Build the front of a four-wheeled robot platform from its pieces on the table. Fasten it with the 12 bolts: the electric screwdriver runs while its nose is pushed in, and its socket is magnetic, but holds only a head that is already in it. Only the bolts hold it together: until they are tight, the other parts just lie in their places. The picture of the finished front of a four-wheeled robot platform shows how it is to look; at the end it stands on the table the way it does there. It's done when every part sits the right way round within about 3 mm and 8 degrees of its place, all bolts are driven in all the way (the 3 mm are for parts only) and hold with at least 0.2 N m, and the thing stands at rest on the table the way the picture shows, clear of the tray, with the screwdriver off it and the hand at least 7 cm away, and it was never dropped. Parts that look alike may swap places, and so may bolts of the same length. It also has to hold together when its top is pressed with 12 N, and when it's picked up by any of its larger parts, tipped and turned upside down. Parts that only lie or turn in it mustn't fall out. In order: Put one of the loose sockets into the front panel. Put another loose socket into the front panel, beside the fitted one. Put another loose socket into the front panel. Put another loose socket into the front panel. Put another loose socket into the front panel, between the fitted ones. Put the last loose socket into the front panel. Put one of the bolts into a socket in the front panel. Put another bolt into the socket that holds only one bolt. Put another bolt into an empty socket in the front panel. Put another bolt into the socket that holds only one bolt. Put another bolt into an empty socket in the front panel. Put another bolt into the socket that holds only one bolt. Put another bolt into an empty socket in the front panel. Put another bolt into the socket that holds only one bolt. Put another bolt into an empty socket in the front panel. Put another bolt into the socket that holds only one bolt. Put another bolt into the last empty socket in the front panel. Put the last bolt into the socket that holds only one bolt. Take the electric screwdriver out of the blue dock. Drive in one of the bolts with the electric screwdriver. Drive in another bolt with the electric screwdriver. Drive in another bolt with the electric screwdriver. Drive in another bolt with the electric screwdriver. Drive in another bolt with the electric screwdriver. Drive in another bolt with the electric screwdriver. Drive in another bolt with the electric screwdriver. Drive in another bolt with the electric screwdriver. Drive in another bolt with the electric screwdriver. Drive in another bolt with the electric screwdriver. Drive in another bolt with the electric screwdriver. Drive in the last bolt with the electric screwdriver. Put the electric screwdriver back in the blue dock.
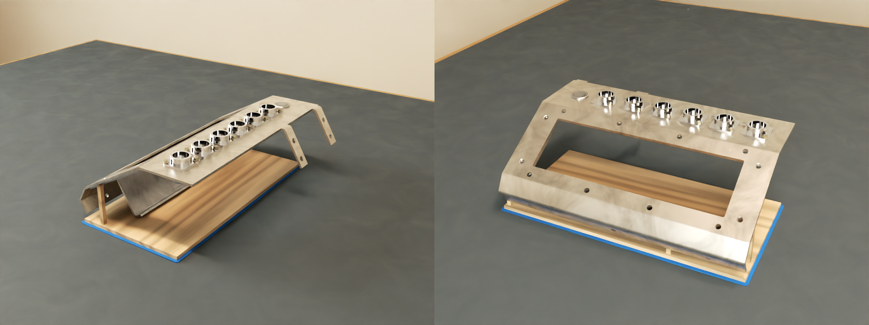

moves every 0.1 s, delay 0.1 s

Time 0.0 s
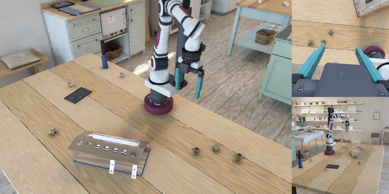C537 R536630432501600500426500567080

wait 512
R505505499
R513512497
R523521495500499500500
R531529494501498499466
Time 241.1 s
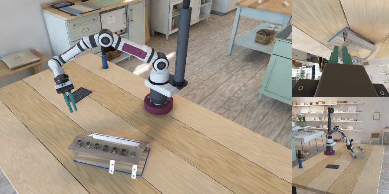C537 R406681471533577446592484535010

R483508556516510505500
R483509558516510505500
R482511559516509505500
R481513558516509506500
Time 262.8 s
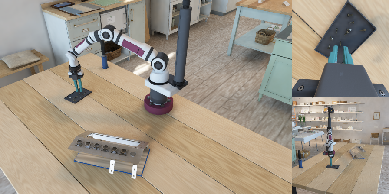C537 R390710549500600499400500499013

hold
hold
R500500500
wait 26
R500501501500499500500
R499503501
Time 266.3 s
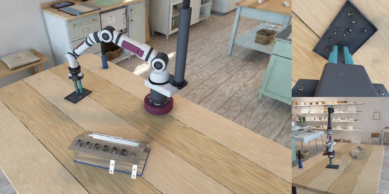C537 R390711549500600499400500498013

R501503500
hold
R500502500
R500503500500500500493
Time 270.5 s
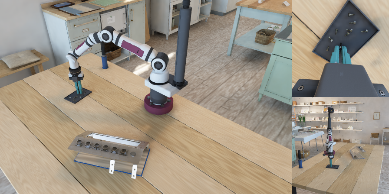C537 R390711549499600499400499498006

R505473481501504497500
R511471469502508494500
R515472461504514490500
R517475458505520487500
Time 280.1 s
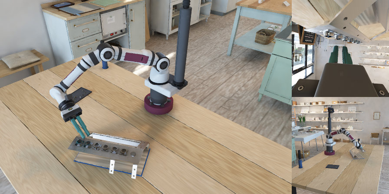C537 R432676424556543429580492559010

R481505553514524491500
R481508554516526490500
R481509555516527490500
R482509555517527490500
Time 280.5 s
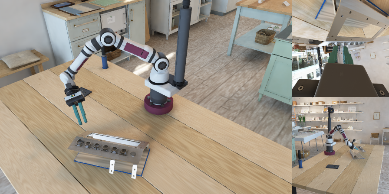C537 R424679447534552422593472522013

R481508554517526490500
R480507554517527490500
R480507554517527491500
R481506556517527491500
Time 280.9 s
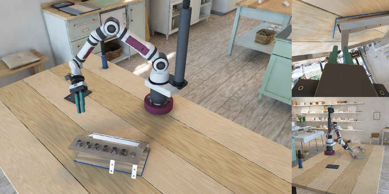C537 R416682469513566426588458478013

R481507558517527490500
R480508559517528490500
R480509559517528490500
R482508559517528491500
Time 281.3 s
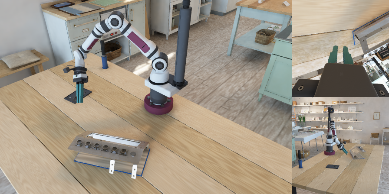C537 R408685493498581441565456438013

R482508559517528491500
R482510559517528491500
R483513558517528490500
R484515557517528490500
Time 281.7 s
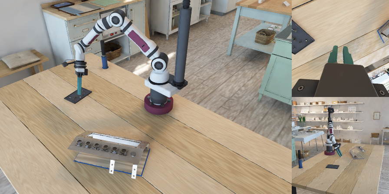C537 R400689517491592462530466411013

R486516556517528491500
R487517557518528491500
R487519556517526491500
R488521554515523493500
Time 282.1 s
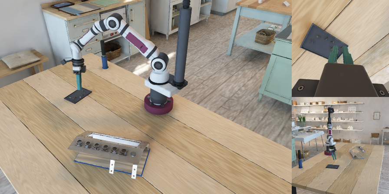C537 R395696539495599487490486402013

R490523546511517495500
R492525535508511497500
R495524521505506498500
R497522510
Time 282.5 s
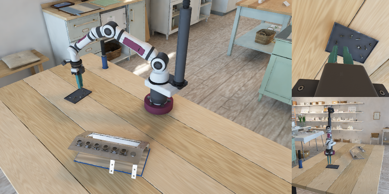C537 R392705554500600498472498404013

R498515503
hold
hold
hold
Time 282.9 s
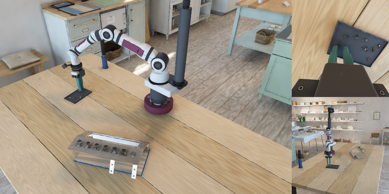C537 R391709555500600499471499404013

R500500500
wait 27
R500501500
R500503500
R500505501500499500500
R500505501
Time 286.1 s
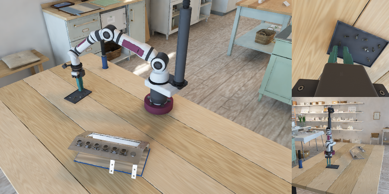C537 R391710555500600499471499404013

R500504500
R500504500
R500504500
R500503500
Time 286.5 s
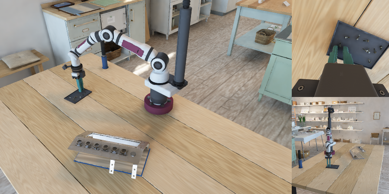C537 R391712555500600499472499404013

R500502500
R500503500
R500504500500500500493
R500500500
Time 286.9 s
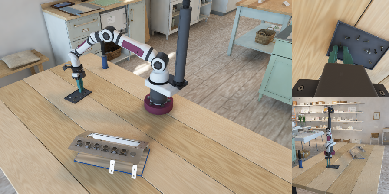C537 R391712555500600499472499404008

hold
hold
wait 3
R500500500500500500497
hold
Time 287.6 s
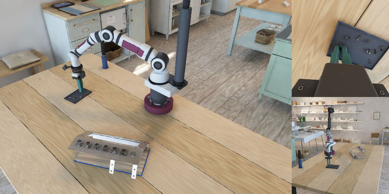C537 R391712555500600499472499404006

hold
hold
hold
R500500500500500500505
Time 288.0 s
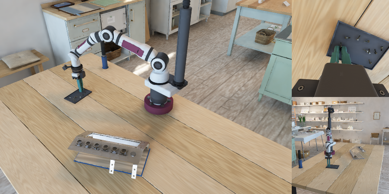C537 R391712555500600499472499404006

hold
hold
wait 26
R500496499
R501486496500498500500
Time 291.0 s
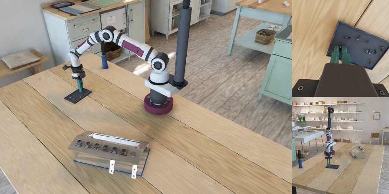C537 R391712555500600499472499404005

R502477490501493499500
R505473480503484498500
R507476473504477497500
R508481472505471496500
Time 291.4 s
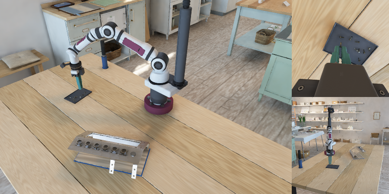C537 R393702548501600503492503400005

R509485475506467495500
R509487478506466494500
R508489480506466493500
R508490479506467493500
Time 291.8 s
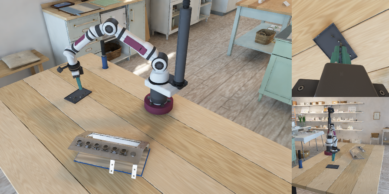C537 R397696538504599514539511409005

R508490478506467493500
R508491478506467492500
R508492479507467492500
R508493480507467492500
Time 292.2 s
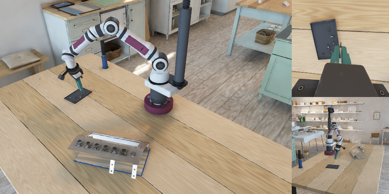C537 R400692529504597526578513439005

R508493480507468491500
R507493479507468491500
R506493478507468491500
R506494478507468490500
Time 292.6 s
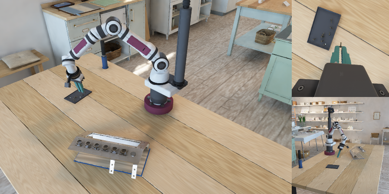C537 R404689521501593537598506483005

R506494478507468490500
R507494478508468490500
R507494479509469490500
R507495479509469490500
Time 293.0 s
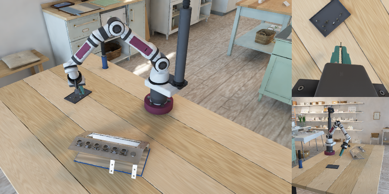C537 R406687512494588547595492529005

R506495479509469489500
R505495479510470489500
R505496479511470489500
R505496478511470489500
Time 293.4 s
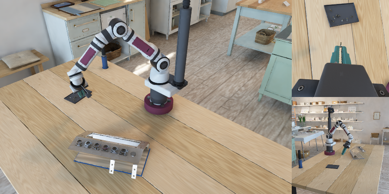C537 R409685503484582555571472564005

R505496477511469489500
R506497477512470489500
R506497477513470489500
R505497478513471489500
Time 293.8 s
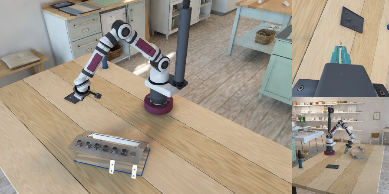C537 R411683493471576559532450581005

R505496478514471490500
R506496477515471490500
R506495476515471490500
R506496476516471490500
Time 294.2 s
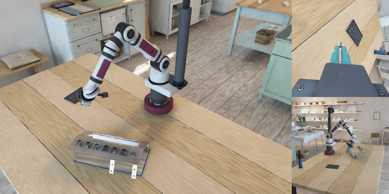C537 R414681484456568558490432572005

R506496476517472490500
R506497476518472491500
R506497475518472491500
R505496475518473492500
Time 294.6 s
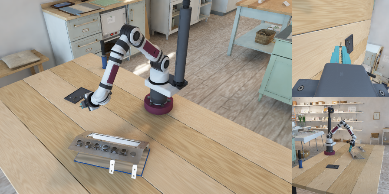C537 R416680474441561553456421541005

R506496475519473493500
R506496474520473493500
R507496473521473494500
R507496473521474495500
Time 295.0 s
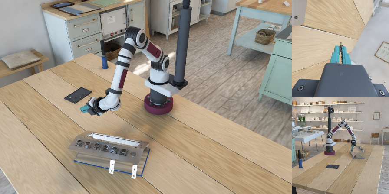C537 R419678463428553544440420497005

R507497473521474495500
R506497471522474496500
R505497470523474497500
R505496471523475498500
